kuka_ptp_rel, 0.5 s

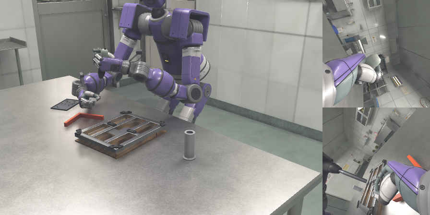R joints 50 15 -21 79 102 -56 14, 522 26 96, -32 95 -2, 94 32 -14, 0, tips 18 38 106, 20 51 108, 7 43 71, -10 41 63. L joints 41 15 -13 119 72 -26 62, 525 23 321, 13 -93 36, -99 -14 0, 0, tips 35 -64 103, 20 -38 67, 6 -37 67, -9 -34 62. Torso joints 385. Base. Camera 1412 1287 636, -67 -65 -35, -69 72 -1

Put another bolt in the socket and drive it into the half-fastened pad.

R: PTP_REL {A1 -0.03, A2 0.01, A3 0.01, A4 0.05, A5 -0.01, A6 0.00, A7 0.01}
L: PTP_REL {A1 -1.10, A2 -1.88, A3 0.27, A4 0.33, A5 -4.12, A6 0.16, A7 1.73}
L: SET_middle({middle_x -1.3, middle_y -0.1, middle_z 0.2})
